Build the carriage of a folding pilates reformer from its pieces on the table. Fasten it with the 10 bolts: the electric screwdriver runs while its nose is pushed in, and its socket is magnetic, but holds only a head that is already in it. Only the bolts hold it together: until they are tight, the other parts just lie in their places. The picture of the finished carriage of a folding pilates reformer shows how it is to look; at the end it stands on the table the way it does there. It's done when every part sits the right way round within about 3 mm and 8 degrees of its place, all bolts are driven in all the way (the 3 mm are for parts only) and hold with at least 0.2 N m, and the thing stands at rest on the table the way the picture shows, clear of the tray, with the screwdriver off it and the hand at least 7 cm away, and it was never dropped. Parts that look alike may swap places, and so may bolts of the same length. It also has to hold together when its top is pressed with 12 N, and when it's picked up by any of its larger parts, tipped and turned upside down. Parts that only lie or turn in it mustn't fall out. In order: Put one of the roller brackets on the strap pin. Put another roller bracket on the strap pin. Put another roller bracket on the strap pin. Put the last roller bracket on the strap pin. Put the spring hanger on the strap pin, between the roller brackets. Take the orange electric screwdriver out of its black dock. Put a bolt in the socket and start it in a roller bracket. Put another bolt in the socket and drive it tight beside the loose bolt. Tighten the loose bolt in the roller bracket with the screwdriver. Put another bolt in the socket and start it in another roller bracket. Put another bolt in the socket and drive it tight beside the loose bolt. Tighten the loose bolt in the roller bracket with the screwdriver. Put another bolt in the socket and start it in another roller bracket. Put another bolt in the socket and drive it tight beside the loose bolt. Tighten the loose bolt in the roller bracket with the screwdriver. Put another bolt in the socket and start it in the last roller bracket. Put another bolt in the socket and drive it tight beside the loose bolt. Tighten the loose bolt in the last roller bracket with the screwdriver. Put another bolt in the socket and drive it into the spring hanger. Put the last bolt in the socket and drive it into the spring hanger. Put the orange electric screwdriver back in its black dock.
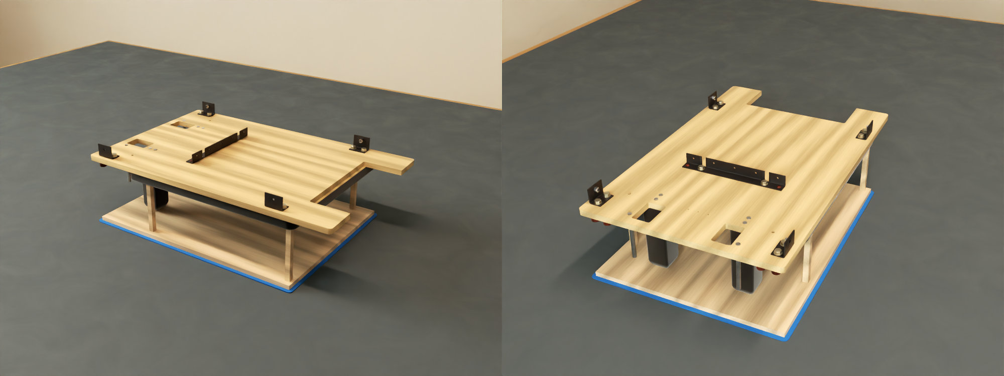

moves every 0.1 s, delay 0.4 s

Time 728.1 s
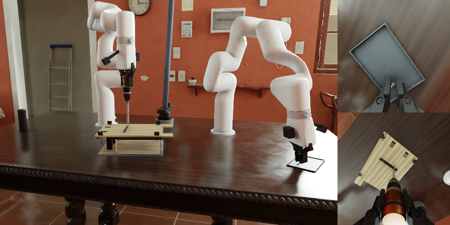C511 R454531552500600499441501581034e415460652 L619592491517599504519501402012e588470571

L498499499504540506500
L498499500504540507500
L498500500503541507500e513502505
L498500500501541507500
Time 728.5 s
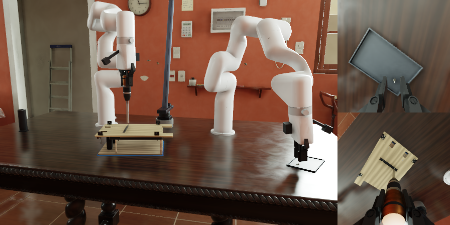C511 R454531552500600499441501581034e415460652 L619591491511599504478506403026e591470572

L497500499501541507500
L497499500500541507500
L497500500500540507500
L498500500499540507500
